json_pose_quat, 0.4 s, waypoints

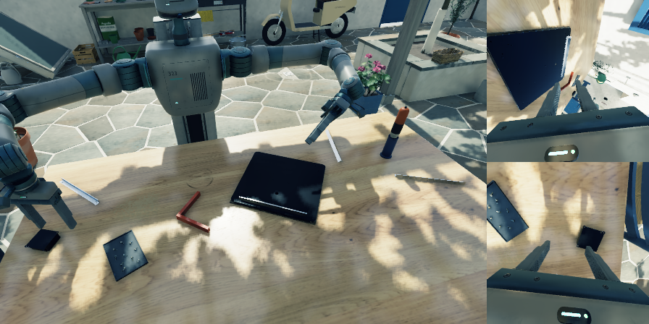R 596 -482 83, 0 0 -100, -28 -96 0, 90. L 517 398 182, 41 -78 -47, 67 -10 74, 39. Base. Camera 1226 -19 743, -75 17 -64, 24 97 -3
{"right": {"position": [0.596, -0.482, 0.083], "rotation": [0.001, -0.990, 0.143, 0.002], "gripper": 0.090}, "left": {"position": [0.517, 0.398, 0.182], "rotation": [0.512, 0.740, 0.436, -0.024], "gripper": 0.039}, "base": [0.000, 0.000, 0.000]}

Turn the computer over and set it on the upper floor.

{"right": {"position": [0.594, -0.546, 0.070], "rotation": [-0.001, -0.979, 0.205, -0.001]}, "left": {"rotation": [0.513, 0.739, 0.435, -0.024]}}
